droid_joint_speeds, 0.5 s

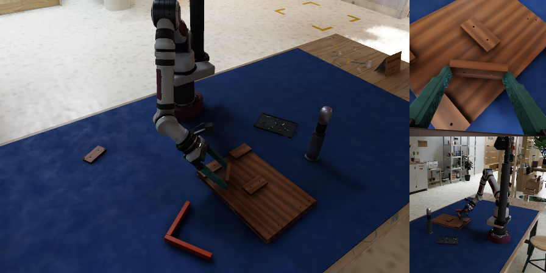R joints 36 49 107 61 54 15, 433 -107 49, 50 49 -71, 74 -67 5, 75. Camera 923 -510 741, -63 42 -65, 55 83 1

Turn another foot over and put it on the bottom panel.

[-0.09, -0.08, -0.09, 0.06, -0.13, -0.45, 0.19]
